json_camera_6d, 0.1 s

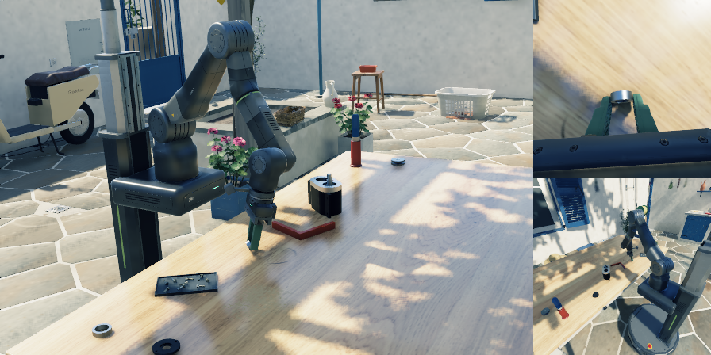R -37 174 1680, -17 95 27, -26 -31 92, 28. Base. Camera 1441, -5 -96 -29
{"arm": {"position": [-0.037, 0.174, 1.680], "rotation": [-0.951, -0.088, -0.296, -0.257, -0.307, 0.917], "gripper": 0.028}, "base": [0.000, 0.000, 0.000]}

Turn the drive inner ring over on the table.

{"arm": {"position": [-0.035, 0.178, 1.681], "rotation": [-0.887, -0.351, -0.301, -0.201, -0.293, 0.935], "gripper": 0.022}, "base": [0.000, 0.000, 0.000]}
